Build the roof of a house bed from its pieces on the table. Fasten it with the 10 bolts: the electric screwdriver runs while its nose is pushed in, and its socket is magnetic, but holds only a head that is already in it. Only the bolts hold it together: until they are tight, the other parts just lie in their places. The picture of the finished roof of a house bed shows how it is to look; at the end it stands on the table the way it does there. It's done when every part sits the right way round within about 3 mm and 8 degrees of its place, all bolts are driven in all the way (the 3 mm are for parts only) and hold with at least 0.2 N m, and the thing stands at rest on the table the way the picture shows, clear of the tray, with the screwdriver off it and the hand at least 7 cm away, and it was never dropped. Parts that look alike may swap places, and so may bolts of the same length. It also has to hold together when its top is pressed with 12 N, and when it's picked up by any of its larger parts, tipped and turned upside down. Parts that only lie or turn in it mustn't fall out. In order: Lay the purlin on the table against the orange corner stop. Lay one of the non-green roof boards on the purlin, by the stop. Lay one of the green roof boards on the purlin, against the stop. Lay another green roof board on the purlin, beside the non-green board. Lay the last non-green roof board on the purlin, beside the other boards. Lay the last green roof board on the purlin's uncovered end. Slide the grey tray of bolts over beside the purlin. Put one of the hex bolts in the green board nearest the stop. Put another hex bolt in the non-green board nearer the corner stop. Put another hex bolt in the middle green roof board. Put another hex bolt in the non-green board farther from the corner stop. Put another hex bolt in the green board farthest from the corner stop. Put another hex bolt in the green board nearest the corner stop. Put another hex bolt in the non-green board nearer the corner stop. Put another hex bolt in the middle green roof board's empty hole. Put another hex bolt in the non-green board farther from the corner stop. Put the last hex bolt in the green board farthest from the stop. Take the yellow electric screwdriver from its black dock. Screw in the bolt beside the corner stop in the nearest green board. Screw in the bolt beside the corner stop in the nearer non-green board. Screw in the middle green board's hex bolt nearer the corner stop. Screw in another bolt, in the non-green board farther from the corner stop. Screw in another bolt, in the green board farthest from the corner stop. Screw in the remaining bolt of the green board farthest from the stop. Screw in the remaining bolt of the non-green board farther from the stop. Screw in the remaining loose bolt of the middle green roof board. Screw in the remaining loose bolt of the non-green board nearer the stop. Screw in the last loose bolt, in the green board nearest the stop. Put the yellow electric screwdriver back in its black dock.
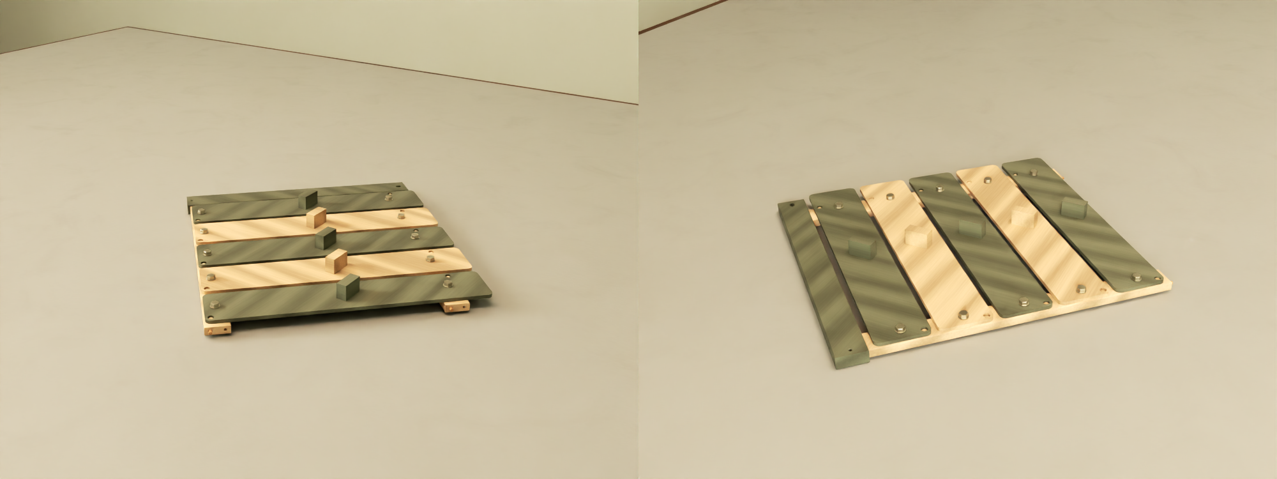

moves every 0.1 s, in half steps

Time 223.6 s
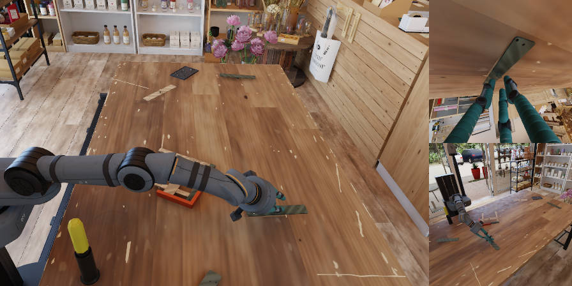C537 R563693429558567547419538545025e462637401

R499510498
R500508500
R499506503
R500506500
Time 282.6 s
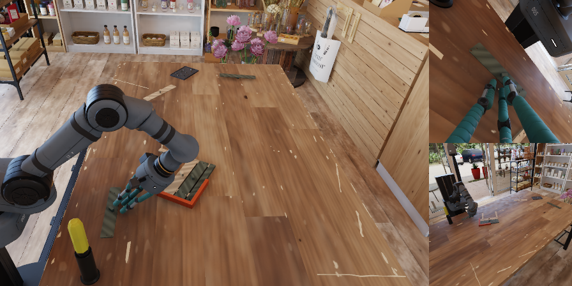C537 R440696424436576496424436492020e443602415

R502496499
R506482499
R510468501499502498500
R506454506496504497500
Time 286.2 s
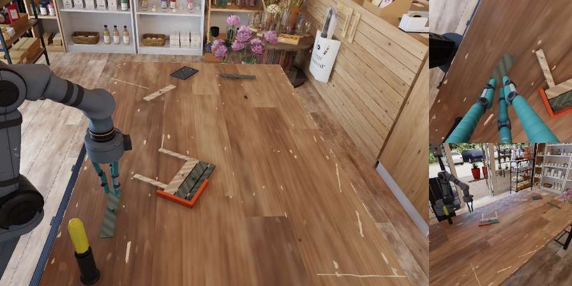C537 R433684428500600500516500599021e398580393

B500467499
B500481500
hold
hold
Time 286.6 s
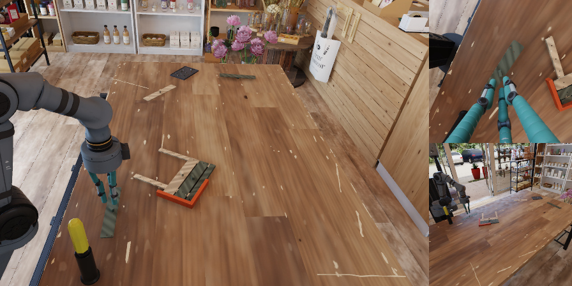C537 R433684421500600500516500599021e399580383

hold
hold
hold
hold
hold
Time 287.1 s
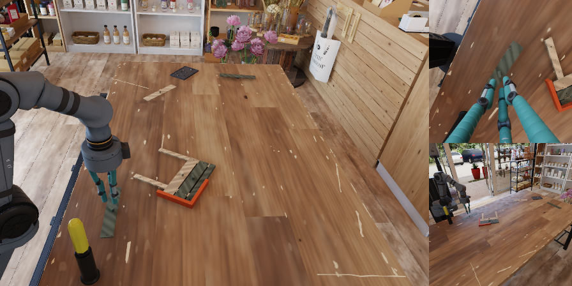C537 R433684421500600500516500599021e399580384

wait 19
R500502500
R500512500
R499522498
R500526500
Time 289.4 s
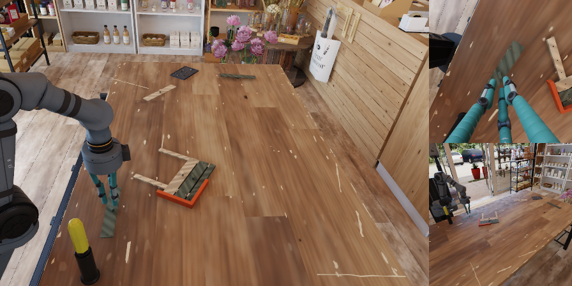C537 R433686421500600500516500599021e400580385

R500526500
R500526500500498500500
R498524501
R498524501
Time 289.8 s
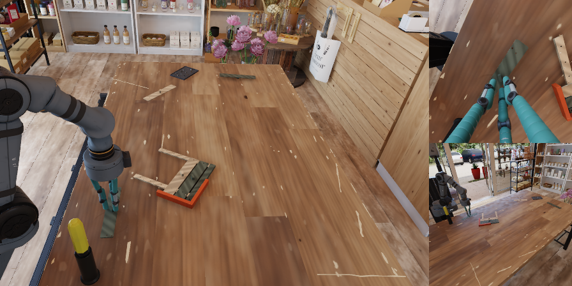C537 R433692421500600499515501599021e402581388

R499524503
R498522501
R498518501
R500510500
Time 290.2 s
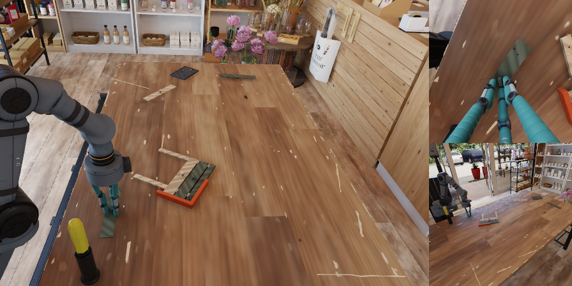C537 R433697421500600500515500599021e405582390

hold
hold
R500500500500500500490
R500500500500500500490
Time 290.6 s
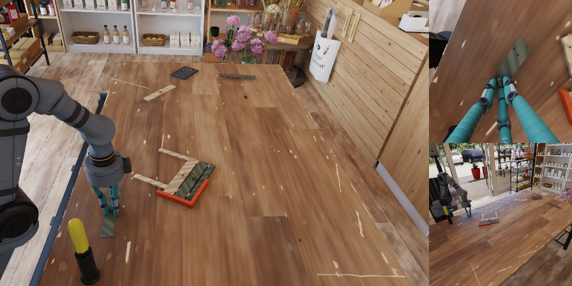C537 R433697421500600500515500599018e405582390

R500500500500500500490
hold
hold
R500500500500500500497
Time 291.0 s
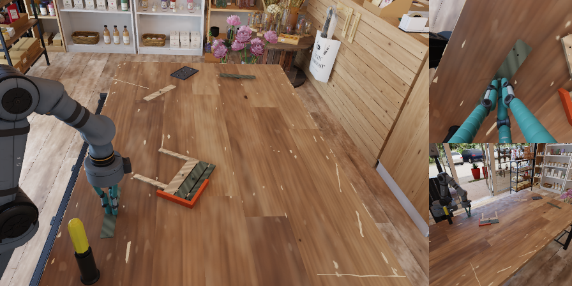C537 R433697421500600500515500599010e405582390

R500498500500500500497
R500486500500500500497
R501476502
R501476502
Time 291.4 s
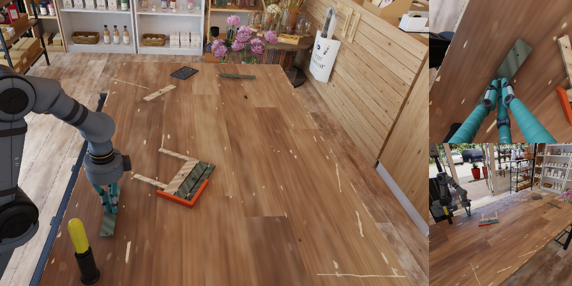C537 R433695421500600500515500599010e403581389

R501478502
hold
hold
R500500500
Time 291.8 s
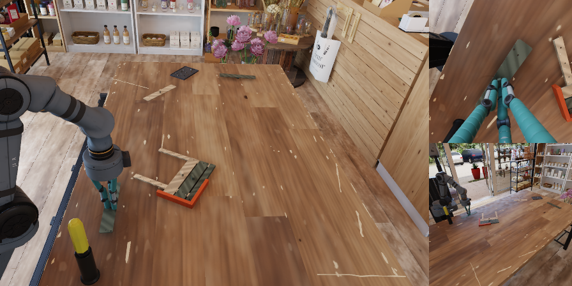C537 R433692421500600500515500599010e402581388

hold
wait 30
R500494500
R500478500500498500500
R503464505500490500500
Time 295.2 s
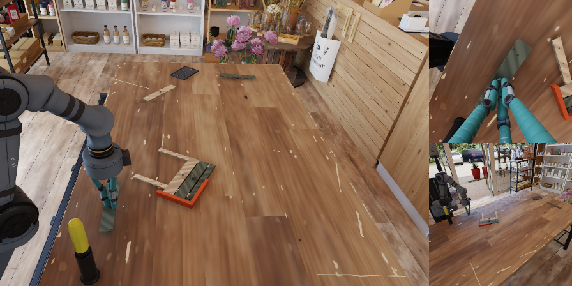C537 R433690421500600500515500599010e401580386

R513458516500474500500
R523462526498456501500
R530480534498440501500
R535494538500432500500
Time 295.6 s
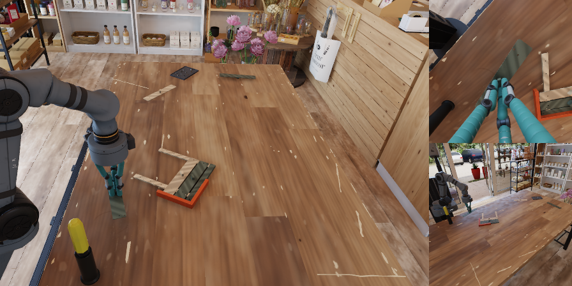C537 R437682427500600500483501599010e403581387

R537500542500430500500
R536500544500430500500
R536502544500432500500
R536500544502430499500
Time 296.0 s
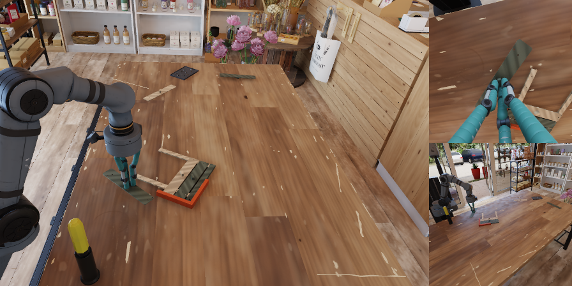C537 R445682436500600499435501576010e411585395

R536500544502430499500
R535500543502430499500
R533500543502430499500
R535500543502430499500
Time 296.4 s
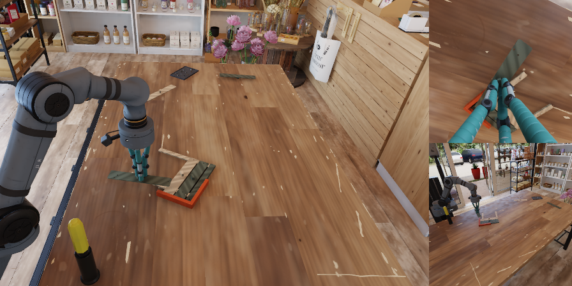C537 R453682446500600500405501532010e417590402

R535502543500430500500
R535502543500432500500
R536500544502430499500
R536500544502430499500
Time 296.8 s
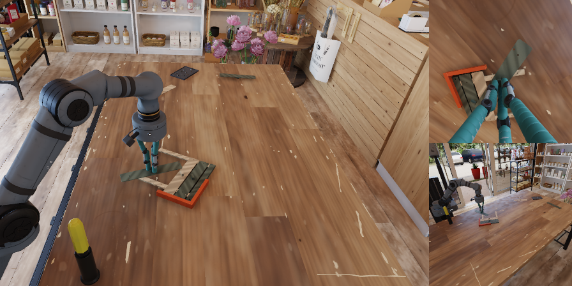C537 R461682455500600500402500478010e424598411

R536500544502430499500
R536502544502432499500
R532510542501438497500
R529522536501450497500
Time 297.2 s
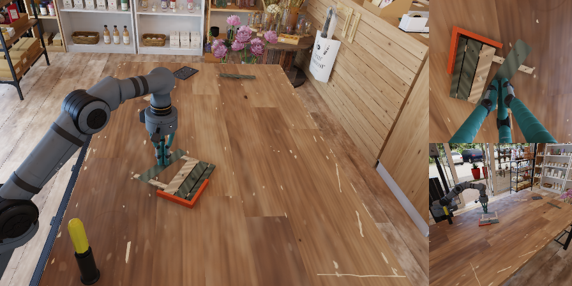C537 R468683465500600500425500433010e429610420

R525532529502468499500
R520536521502482499500
R514532513
R508524507501498497500
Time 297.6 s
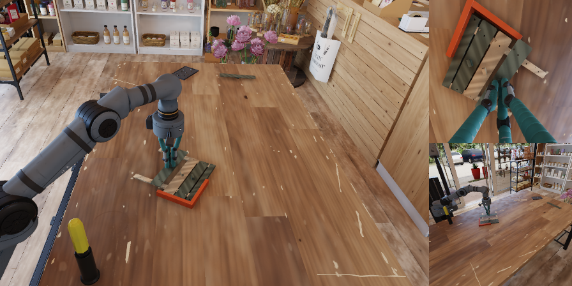C537 R472690469500600501438501422010e433620425

R504518503
R503512501500500500500
R503506501
R503504501
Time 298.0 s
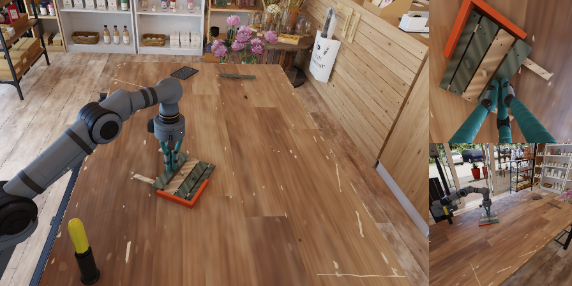C537 R473693470501600500438501422010e433621426

R501502502
R501502502
hold
hold
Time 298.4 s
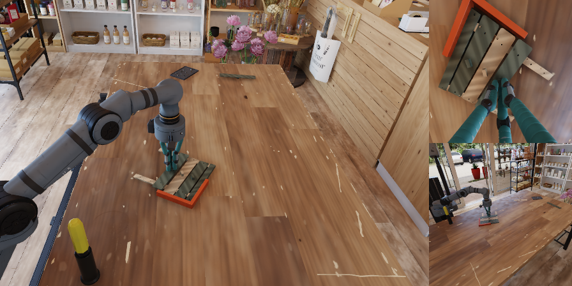C537 R473694470501600501438501422010e433621426

hold
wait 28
R502502499500498500500
R502504499501498502500
R500504500
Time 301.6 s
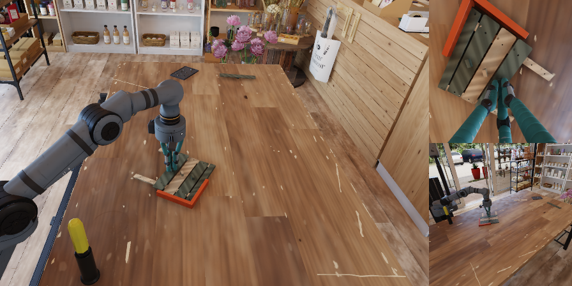C537 R473694470500600501438501421010e434622426

R500504500
R500504500
R500504500
hold
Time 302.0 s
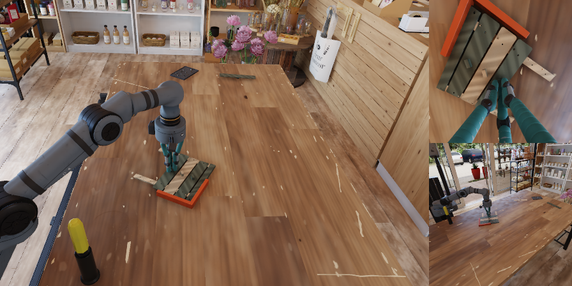C537 R473695470500600501439501421010e434622426

R499502498
R499502498
R502502499
R502504499
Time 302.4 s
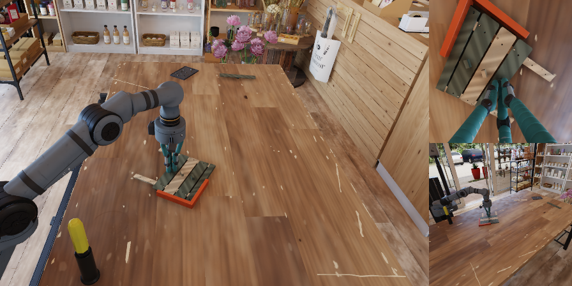C537 R473695470500600501439501421010e434622425

hold
R500500500
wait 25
R500500500500500500508
hold
hold
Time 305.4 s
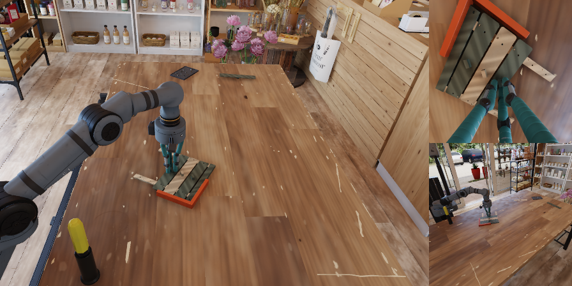C537 R473695470500600501439501421019e434622425

R500498500
hold
hold
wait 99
R500498500
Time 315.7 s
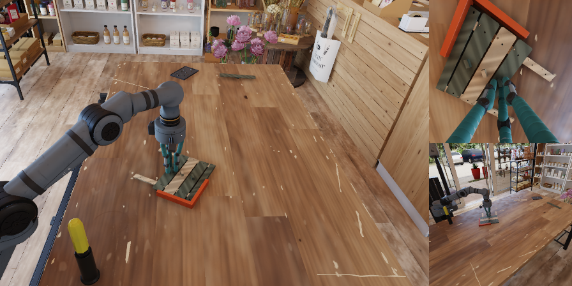C537 R473695470500600501439501421018e434622425

R500484500
R497468499498504501503
R490458503498518501500
R482460508498534501500
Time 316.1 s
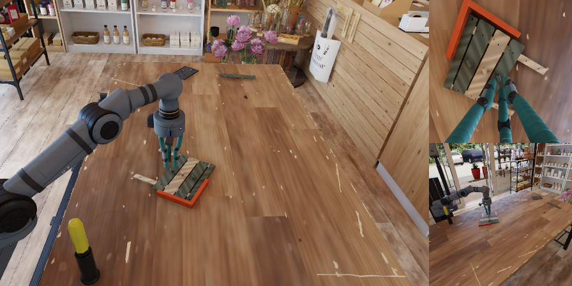C537 R472688470499600501431500428021e433622427

R473474513500552500500
R468490517499564498500
R467496518498570501500
R467496523500570500500
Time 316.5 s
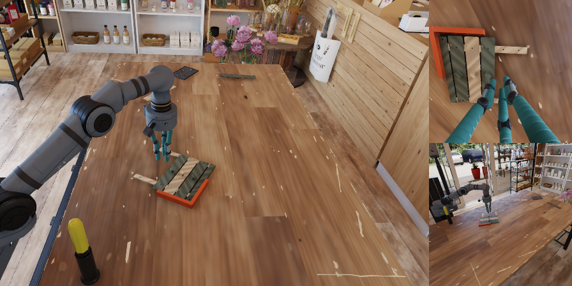C537 R465685474500600500405500469021e429618429

R470496521500570500500
R469494519500570500500
R472498520500566500500
R474502519500556500500
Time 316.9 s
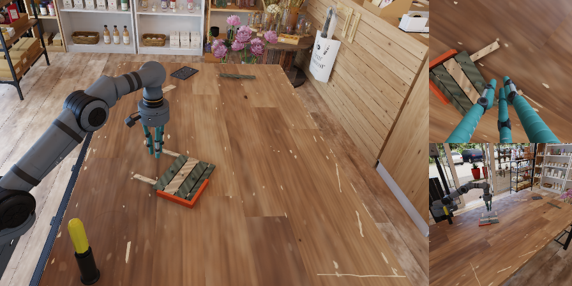C537 R459684479500600500402500520021e424616431

R482502512500542500500
R489500508500526500500
R496498505500512500500
hold
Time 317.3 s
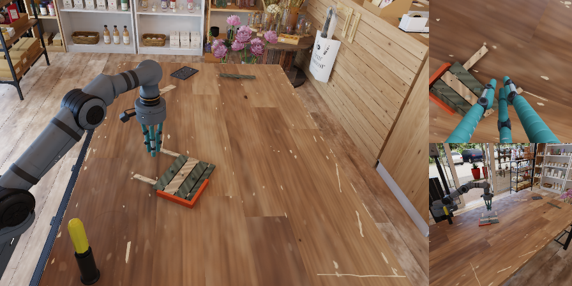C537 R456684480500600500407500536021e422615433

hold
hold
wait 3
B500504500
B500511500
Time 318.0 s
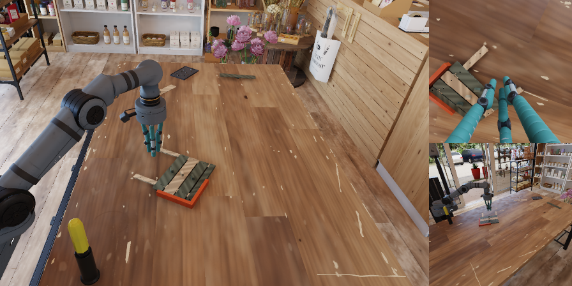C537 R456684480500600500407500536021e422615433

B500519500
B500527500
R498502501 B500535500
R498502501500502500500 B500541499
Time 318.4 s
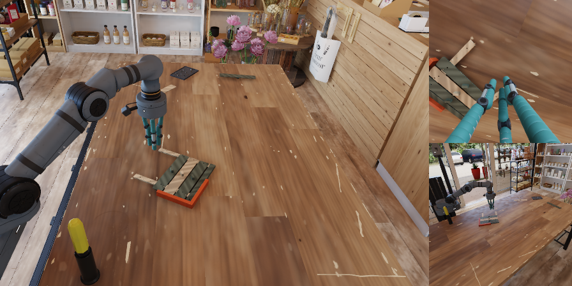C537 R455684492500600500407500536021e421615444

B500548499
B500553500
B499558500
B499561499
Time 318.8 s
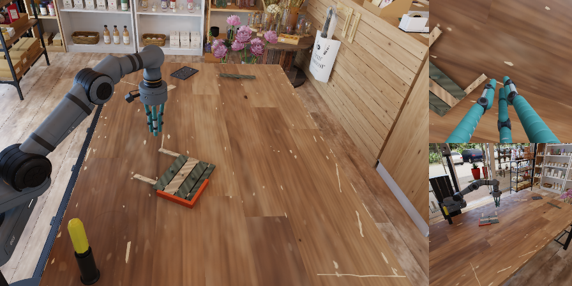C537 R453685515500600500407500537021e419615467

B500565499
B500568499
B500569500
B500569500
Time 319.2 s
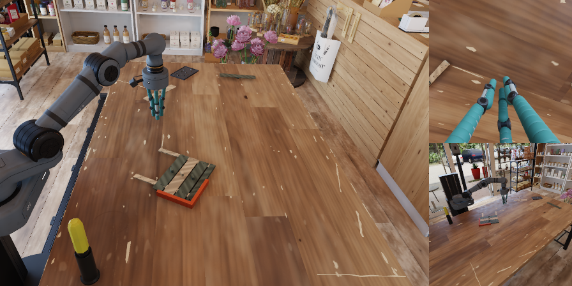C537 R451685544500600500407500537021e417615497

B500568499
B499568499
B499566500
B500563500
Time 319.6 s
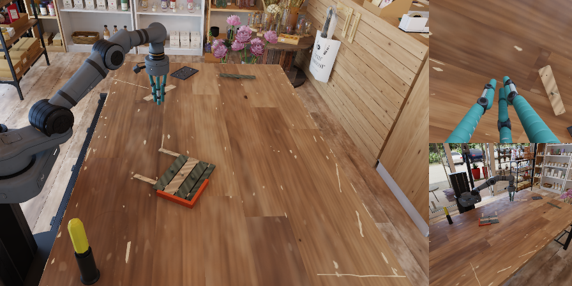C537 R449685575500600500407500537021e414615527

B500559499
B500555499
B499549500
B499543500
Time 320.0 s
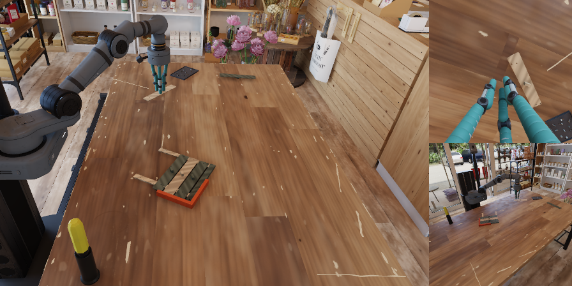C537 R447685599500600500407500537021e412615551

B500537499
B500530499
B500522500
B500515500
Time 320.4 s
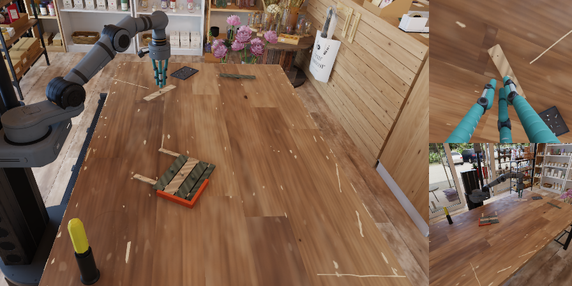C537 R446685613500600500407500538021e411615565

B500507500
hold
hold
hold
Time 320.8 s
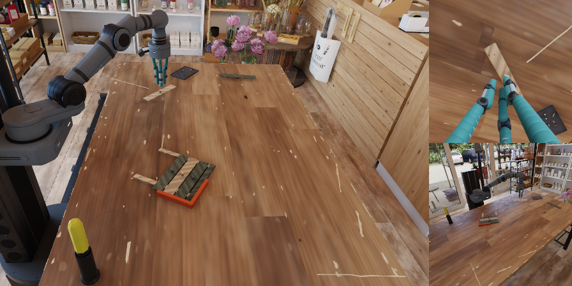C537 R446684614500600500407500538021e411615567

hold
hold
hold
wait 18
R500502500
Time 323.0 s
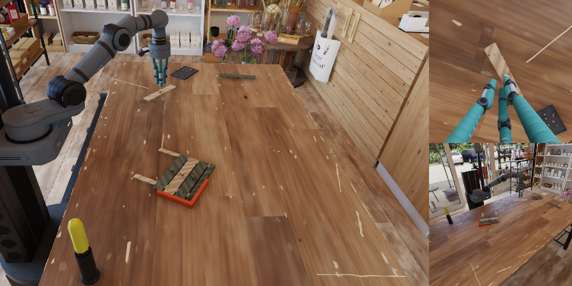C537 R446685614500600500407500538021e411615567

R497512504
R495524507
R493536508500498500500
R493540508
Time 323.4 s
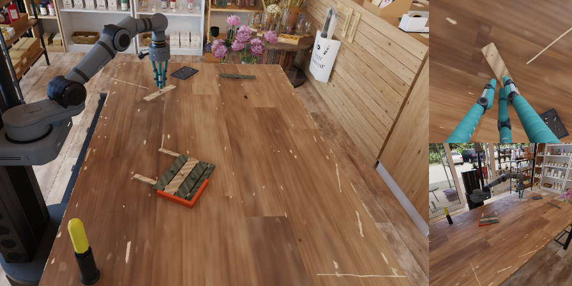C537 R445690615500600500407500537021e411616567

R492534507
R496526505
R498522501
R501520497
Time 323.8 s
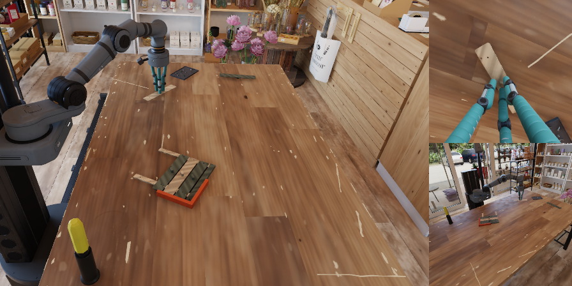C537 R444696616500600500407500537021e411617568

R502510499
R500502500
hold
R500502500500498500490
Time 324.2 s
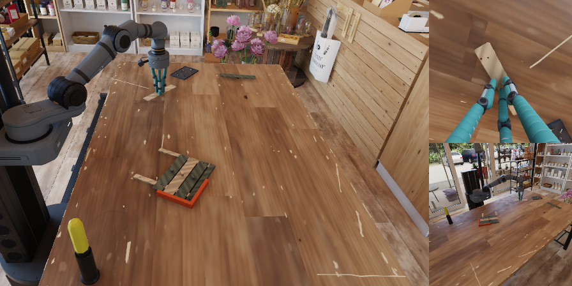C537 R444697616500600500407500537021e411617567

R500502500500498500490
R500502500500500500490
R501500502500500500494
hold
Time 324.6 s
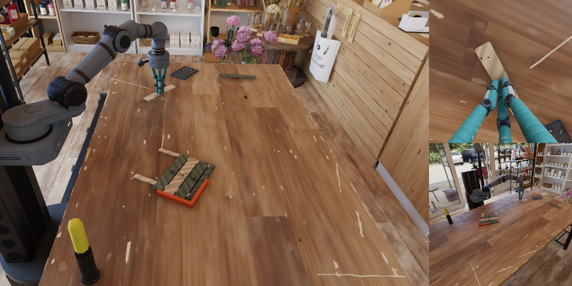C537 R444698616500600500407500536010e411617567

R500500500
R500500500500500500496
R500500500500500500504
R500498500
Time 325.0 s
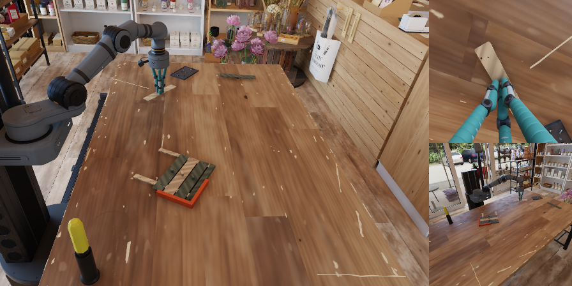C537 R444698616500600500407500536010e411617568

R499486498
R499474498
R500472500
R500478500
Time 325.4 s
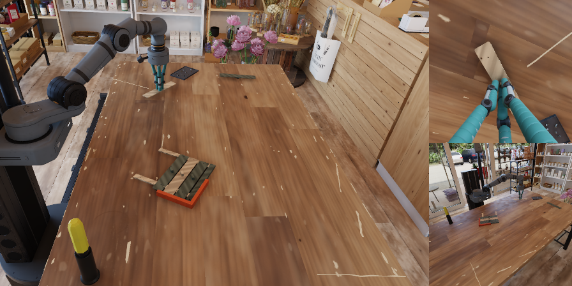C537 R444692616500600500407500536010e411616567

R502488499
hold
hold
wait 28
R500498500
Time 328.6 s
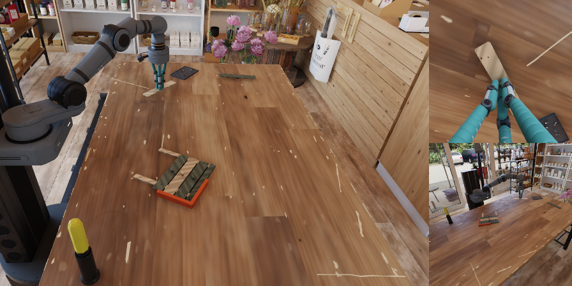C537 R444692616500600500407500536010e411616567

R500484500
R501466497
R502452483
R505444468
